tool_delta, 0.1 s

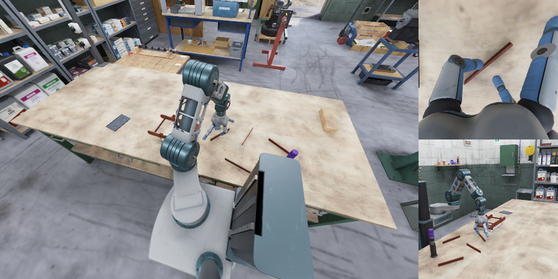R 66 725 601, 0 100 -1, -61 0 79, 36, tips 0 -28 158, 124 0 139, 0 27 157, -124 0 139. Base. Head -75 54. Camera 778, 0 81 59, 100 0 0

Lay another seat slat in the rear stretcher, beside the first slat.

R501500505500500500501i500500500m500501500r500500500 B500500500
